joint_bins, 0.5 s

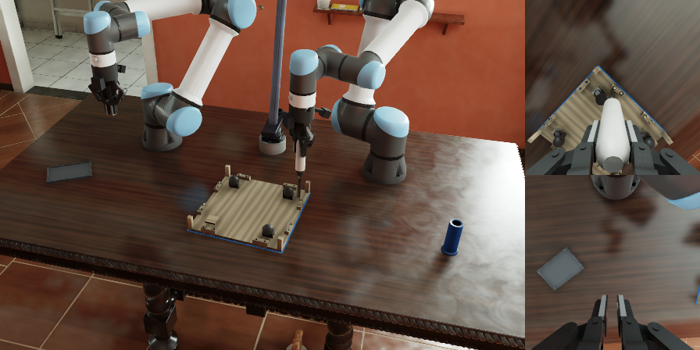R joints -36 -37 125 88 90 -31, 330 -454 275, 0 0 -100, 9 100 0, 11. L joints 23 -18 124 106 90 -27, 328 161 220, 0 0 -100, 77 64 0, 30. Camera 1724 401 1075, -80 -20 -56, -25 97 1

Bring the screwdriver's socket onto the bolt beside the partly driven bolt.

128 128 128 128 128 128 33 131 132 134 138 128 131 58
